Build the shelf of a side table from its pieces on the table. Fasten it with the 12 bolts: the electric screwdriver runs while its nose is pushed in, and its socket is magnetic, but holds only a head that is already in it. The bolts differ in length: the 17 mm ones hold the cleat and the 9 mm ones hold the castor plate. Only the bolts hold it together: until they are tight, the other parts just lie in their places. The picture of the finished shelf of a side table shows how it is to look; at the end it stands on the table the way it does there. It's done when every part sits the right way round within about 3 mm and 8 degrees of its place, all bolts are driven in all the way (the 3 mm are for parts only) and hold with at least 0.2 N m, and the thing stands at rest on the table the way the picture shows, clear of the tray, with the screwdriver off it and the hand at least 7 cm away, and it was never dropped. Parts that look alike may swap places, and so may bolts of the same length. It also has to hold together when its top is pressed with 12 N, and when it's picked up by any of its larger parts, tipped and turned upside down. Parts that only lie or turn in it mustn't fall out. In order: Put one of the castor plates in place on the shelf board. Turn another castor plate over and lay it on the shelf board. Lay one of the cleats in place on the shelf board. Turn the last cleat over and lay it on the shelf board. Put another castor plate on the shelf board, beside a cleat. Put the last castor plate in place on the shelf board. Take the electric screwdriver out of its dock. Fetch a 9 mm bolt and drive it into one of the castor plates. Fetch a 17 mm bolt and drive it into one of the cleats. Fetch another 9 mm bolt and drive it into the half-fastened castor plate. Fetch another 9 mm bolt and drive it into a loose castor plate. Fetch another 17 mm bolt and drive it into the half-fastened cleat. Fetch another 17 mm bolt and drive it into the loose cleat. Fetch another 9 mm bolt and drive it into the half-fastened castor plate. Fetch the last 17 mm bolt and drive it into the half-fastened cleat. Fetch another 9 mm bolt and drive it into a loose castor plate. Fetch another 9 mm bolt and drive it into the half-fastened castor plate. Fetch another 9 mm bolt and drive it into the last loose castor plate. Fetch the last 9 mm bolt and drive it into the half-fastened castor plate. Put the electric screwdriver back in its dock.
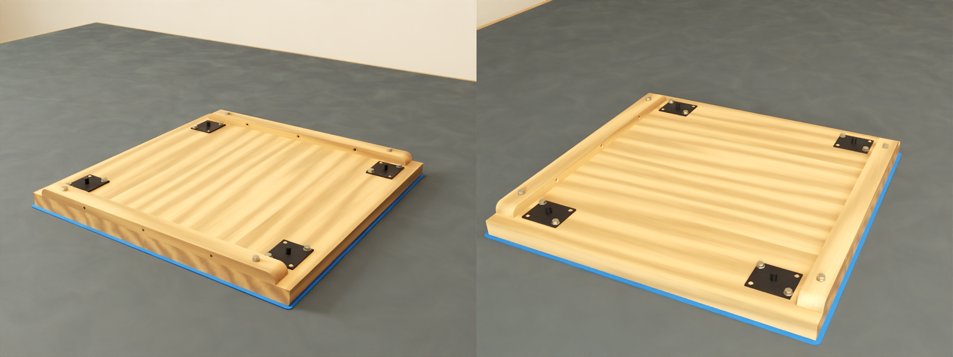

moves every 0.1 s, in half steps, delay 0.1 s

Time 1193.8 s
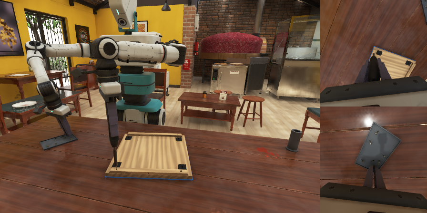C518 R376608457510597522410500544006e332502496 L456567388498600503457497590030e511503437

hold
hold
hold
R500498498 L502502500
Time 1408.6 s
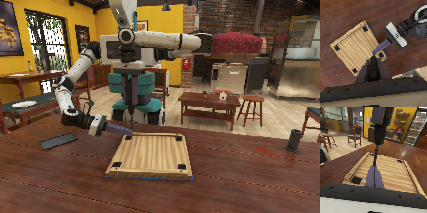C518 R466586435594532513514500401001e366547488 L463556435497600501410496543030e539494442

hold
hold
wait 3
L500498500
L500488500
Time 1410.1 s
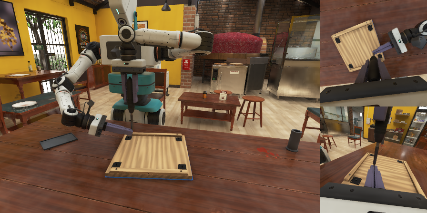C518 R467586435594532513514500401001e366547488 L463554434496600501402496519030e539492443

L500504502
L500504500
L500504500500500500500
hold
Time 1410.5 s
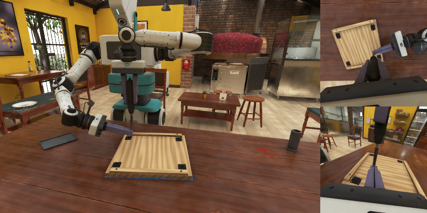C518 R466586435594532513514500401001e366547488 L462555434496600500401496512030e539493443

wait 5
L500500500
L498498498
L499498496
L503500495
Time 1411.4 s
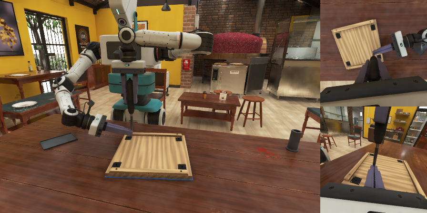C518 R467586435594532513514500401001e366547487 L462555434496600501401496512030e539493443

L506500499
L505502503
L501500504
L499500504
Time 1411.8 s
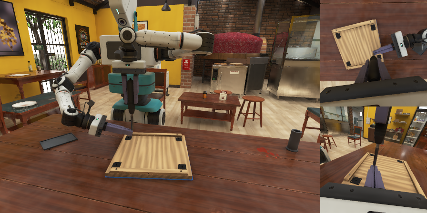C518 R467586435594532513514500401001e366547487 L463555434496600501401496512030e540493443

L496500503
L494500501
L493500497
L497500494
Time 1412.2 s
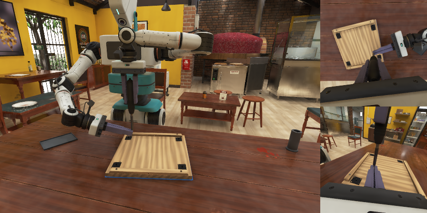C518 R466586435594532513514500401001e366547487 L463555434497600500401497512030e539493443

L501500496
L504502497
L504500501
L503500504
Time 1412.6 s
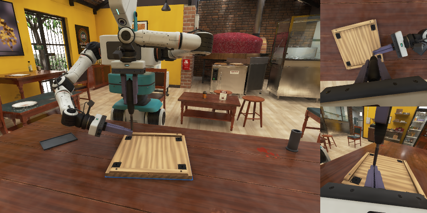C518 R466586435594532513514500401001e366547488 L463555434496600501401496512030e539493443

L501500504
L498502502
hold
hold
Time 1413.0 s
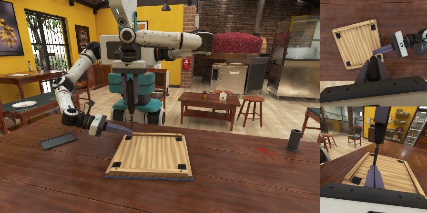C518 R467586435594532513514500401001e366547487 L463555434496600500401496512030e540493443

hold
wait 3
L500500500500524500500
L502500500500556500500
L502502498500572500500
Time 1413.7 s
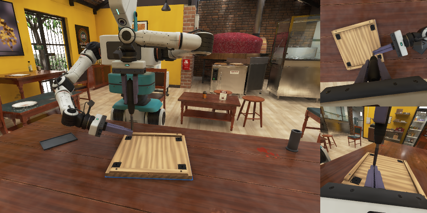C518 R467586435594532513514500401001e366547487 L463555434497600500402497519030e539493443

L502500498500576500500e500500500
L502498498500576500500
L502498500500576500500
L500498500500576500500
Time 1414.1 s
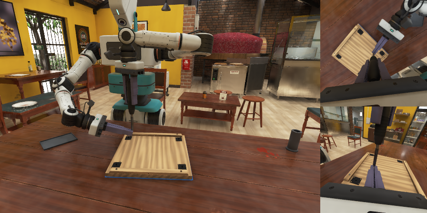C518 R467586435594532513514500401001e366547487 L464555436497600503428496569030e539494442

L500498500500576500500
hold
L500500500500494500500
L500500500500470500500
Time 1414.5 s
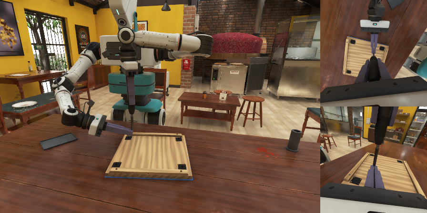C518 R467586435594532513514500401001e366547487 L465555436499600504468496595030e539495442

L500498500500464500500
L500498500498464500500
L500498500498464498500e500490500
L500498500500464498500
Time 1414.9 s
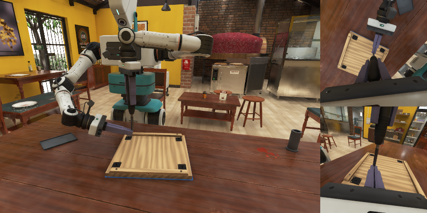C518 R466586435594532513514500401001e366547487 L464555436497600503446496584030e539495442

L500498500500464500500
L500500500500478500500
L500500500498498500500
L500500500498510500500
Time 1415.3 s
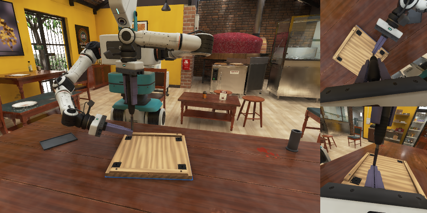C518 R467586435594532513514500401001e366547488 L464555436497600503428496569030e539494442

L500500500500512500500
L500498500500508498500
L500498500
hold
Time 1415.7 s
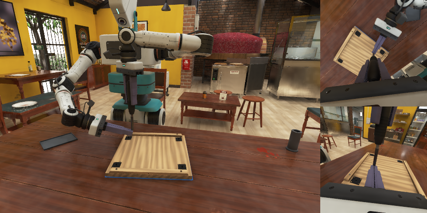C518 R467586435594532513514500401001e366547488 L464555436497600503432496574030e539494442

hold
hold
hold
hold
R500500500500498500514
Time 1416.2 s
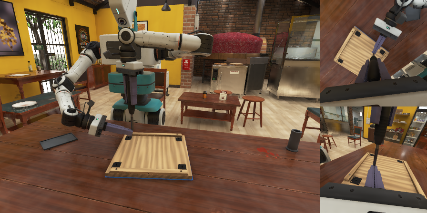C518 R467586435594532513514500401001e366547488 L464555436497600503433496574030e539494442

R500500500500498500508
R500500502500500500500
hold
hold
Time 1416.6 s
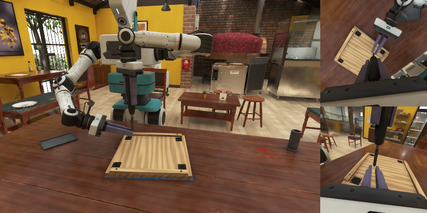C518 R467586435594532514514500401007e367547487 L464555436498600503433497574030e539494442

hold
R498500500
R494500499 L500496502
R487498496 L503494504500502502500
R475490498 L500496510500508502500
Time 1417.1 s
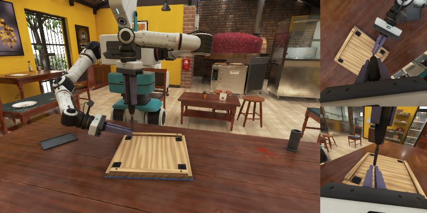C518 R466586435594532514514500401007e366547488 L464555436498600502433497574030e539494442

R462478501 L493504519500514500500
R448464503 L482516534500520498500
R436450507 L473526541500526500500
R433438512 L469530542500528500500
